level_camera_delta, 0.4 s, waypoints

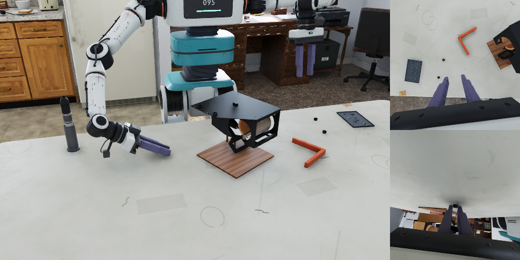R -106 641 1051, 84 50 21, -24 0 97, 15. L 431 423 1276, 7 98 -16, -92 0 -40, 40. Base. Camera 659, 0 47 88, 100 0 0

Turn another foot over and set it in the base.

R502489501501500501497 L500500500 B500500500
